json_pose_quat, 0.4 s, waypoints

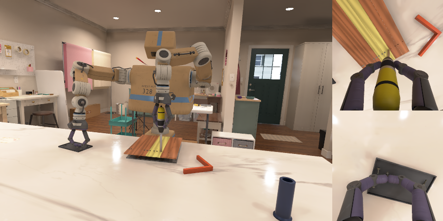R 464 -310 10, 11 1 -99, 7 -100 0, 0, tips 0 -7 129, 0 7 130. L 457 129 170, -1 -1 -100, 43 90 -1, 25, tips 0 21 145, 0 -20 146. Base. Camera 1320 360 378, -96 -24 -16, -24 97 4
{"right": {"position": [0.464, -0.310, 0.010], "rotation": [0.002, -0.998, -0.034, -0.053], "gripper": 0.000, "thumb": [0.000, -0.007, 0.129], "index": [0.000, 0.007, 0.130]}, "left": {"position": [0.457, 0.129, 0.170], "rotation": [0.002, -0.219, -0.976, 0.003], "gripper": 0.025, "thumb": [0.000, 0.021, 0.145], "index": [0.000, -0.020, 0.146]}, "base": [0.000, 0.000, 0.000]}

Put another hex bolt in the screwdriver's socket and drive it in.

{"right": {"position": [0.464, -0.310, 0.009], "thumb": [0.000, -0.005, 0.127], "index": [0.000, 0.003, 0.127]}, "left": {"position": [0.457, 0.129, 0.166], "rotation": [0.004, -0.219, -0.976, 0.003], "gripper": 0.000, "thumb": [0.000, -0.001, 0.135], "index": [0.000, 0.013, 0.130]}}
